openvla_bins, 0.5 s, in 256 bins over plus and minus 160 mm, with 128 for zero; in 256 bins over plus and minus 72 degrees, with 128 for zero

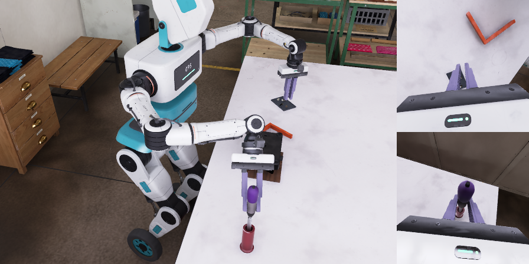R 164 234 1206, -4 99 -13, -100 -3 5, 29. L 430 -170 1871, -2 80 60, -97 14 -21, 13. Base. Camera 1883, 0 -79 -61

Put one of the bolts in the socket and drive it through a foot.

128 107 112 128 128 128 1 145 125 209 128 164 153 21 128 128 128
